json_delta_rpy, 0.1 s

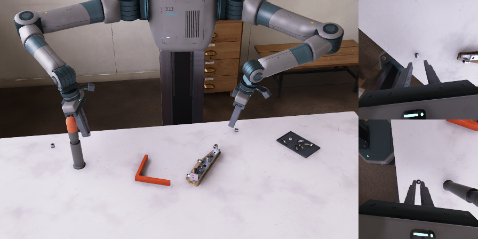R 512 -402 61, 1 17 -98, 100 -10 0, 15. L 433 207 51, -10 -22 -97, 92 -39 0, 40. Base. Camera 1829 -33 1032, -82 1 -57, 1 100 -1

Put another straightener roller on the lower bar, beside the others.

{"right": {"position": {"x": 5.7, "y": 16.0, "z": 15.0}, "rotation": {"roll": 0.0, "pitch": -0.1, "yaw": -0.8}, "grip": 0.10}}
